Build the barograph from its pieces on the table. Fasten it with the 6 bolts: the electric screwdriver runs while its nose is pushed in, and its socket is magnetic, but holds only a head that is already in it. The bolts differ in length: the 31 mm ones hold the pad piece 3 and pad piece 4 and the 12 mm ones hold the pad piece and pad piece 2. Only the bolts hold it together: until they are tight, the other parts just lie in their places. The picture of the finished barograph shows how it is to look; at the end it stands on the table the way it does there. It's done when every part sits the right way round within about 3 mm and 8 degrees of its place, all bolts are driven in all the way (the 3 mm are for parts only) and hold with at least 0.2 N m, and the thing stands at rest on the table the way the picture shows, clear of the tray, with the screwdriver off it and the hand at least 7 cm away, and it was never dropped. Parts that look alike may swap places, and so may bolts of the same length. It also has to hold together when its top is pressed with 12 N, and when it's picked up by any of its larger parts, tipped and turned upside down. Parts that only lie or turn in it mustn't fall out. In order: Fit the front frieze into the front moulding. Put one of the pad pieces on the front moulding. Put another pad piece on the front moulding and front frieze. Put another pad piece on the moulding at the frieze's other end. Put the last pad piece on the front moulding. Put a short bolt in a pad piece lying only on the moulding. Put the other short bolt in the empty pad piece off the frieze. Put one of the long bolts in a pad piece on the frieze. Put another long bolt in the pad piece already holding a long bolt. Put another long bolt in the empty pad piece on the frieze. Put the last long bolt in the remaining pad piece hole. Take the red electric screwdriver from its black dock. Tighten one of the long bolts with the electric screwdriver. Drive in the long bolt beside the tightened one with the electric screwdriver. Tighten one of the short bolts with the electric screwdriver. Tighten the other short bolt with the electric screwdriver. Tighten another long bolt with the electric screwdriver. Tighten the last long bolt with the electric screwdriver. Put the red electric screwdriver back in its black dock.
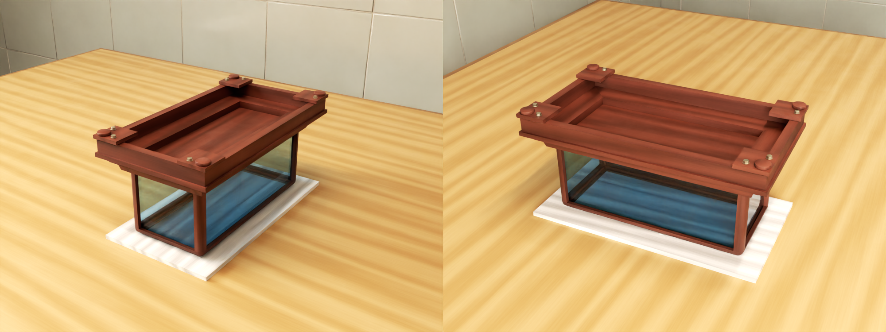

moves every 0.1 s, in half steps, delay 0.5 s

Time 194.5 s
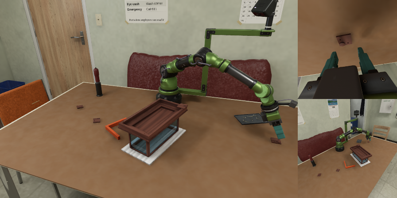C525 R644646450544589485535499594054e561567503

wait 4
R500502500
R500514500
R500526500500500498500
R500528500
R502522498
R502518498
R500514498
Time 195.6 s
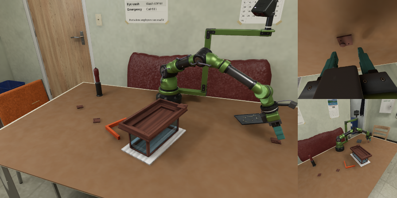C525 R644648450544589484535499594054e561567502

R500508500
hold
hold
R500500500498500500460
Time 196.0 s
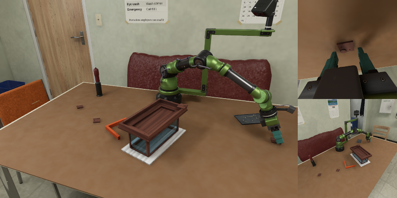C525 R644653450544588484535499594054e562570501

R500500500498500500460
R500500500500500500460
hold
hold
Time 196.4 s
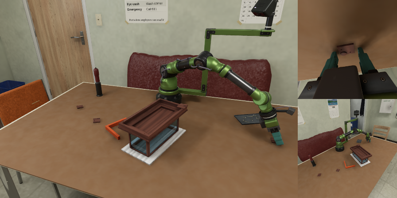C525 R644654450544588484535499594054e562571501

hold
R500500500500500500460
R500500500500500500490
R500498500500500500490
R500492500500500500490
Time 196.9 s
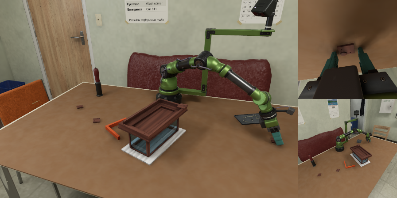C525 R644654450544588484535500594050e562570501

R500482500
R500474498
R497470496
R497478496
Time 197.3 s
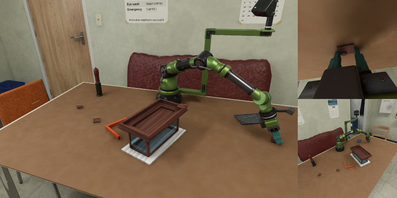C525 R644654450544588484535500594038e562570501

hold
hold
hold
hold
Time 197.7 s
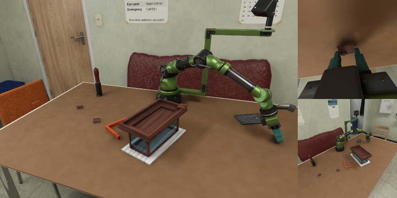C525 R644649449544588484535500594038e561568502

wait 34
R498500500500498500500
R483492507500488500500e472492489
R464482516500476500500
R451474521500468500500
R445472524500464500500
R442472526500464500500
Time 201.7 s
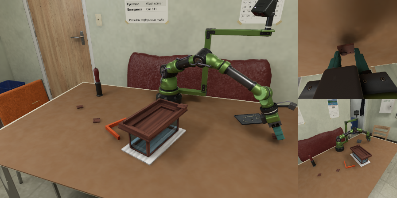C525 R643648449544588484535500594038e561568502

R440472527502464500500
R440470527502462500500
R444470526500462500500
R444472528500462502500
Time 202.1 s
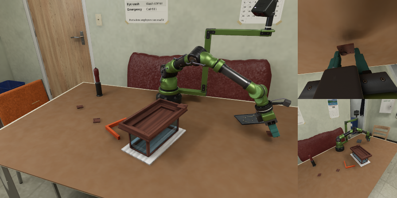C525 R633643453547588493513500599038e548562499

R440472529500462502500
R440472527502464500500e452490504
R439474525502464500500
R439476525500462502500
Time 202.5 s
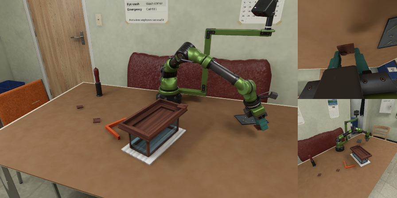C525 R620636459548588507485501599038e535558499

R442476526500462502500
R441476524500464502500e467494508
R439478523502464500500
R439478523502462500500
